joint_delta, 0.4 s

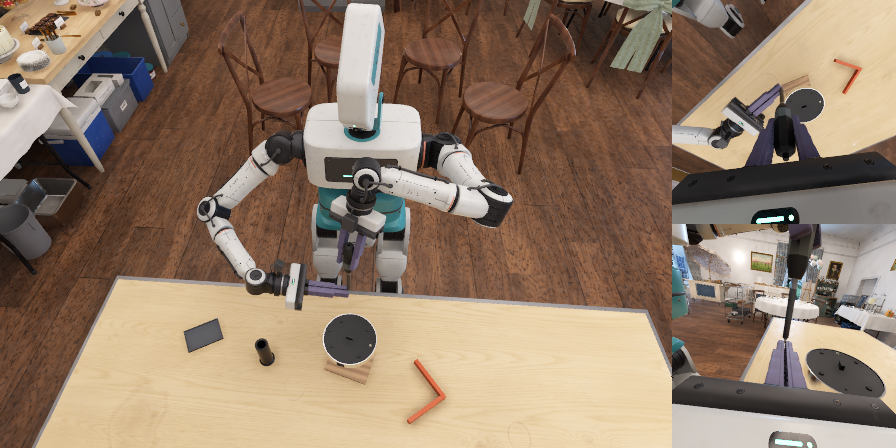R joints 30 50 -49 103 136 -50 93, 403 -32 968, -1 99 -13, 100 1 0, 2. L joints 106 15 -74 105 94 -97 61, 407 -23 1132, 27 -16 -95, 50 87 0, 30. Torso joints 378. Base. Camera 1013 21 2026, -63 -7 -77, -8 100 -3

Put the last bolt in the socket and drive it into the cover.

R490496508495513495484498 L495499495504494503502470 B500500500
